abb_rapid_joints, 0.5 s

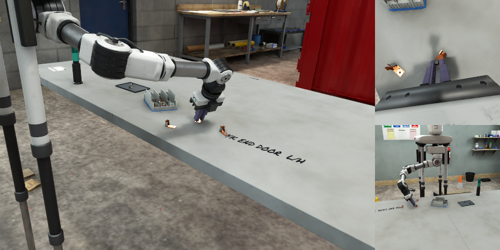R joints 94 78 -98 86 -72 78 -88, 630 -319 783, 13 47 -87, 97 -23 2, 11. Torso joints 641. Base. Camera -193 -1081 1210, 65 65 -38, 72 -69 4
MoveAbsJ [93.5,77.9,-98.2,85.8,-72.2,77.8,-88.4], vmax, fine, tool0;
g_MoveTo 10.7;
Set_torso [640.6];
Set_base [0.0,0.0,0.0];

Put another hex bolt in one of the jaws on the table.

MoveAbsJ [93.3,75.2,-96.9,81.3,-68.1,80.1,-92.8], vmax, fine, tool0;
g_MoveTo 0.3;
Set_base [0.0,-0.1,0.0];
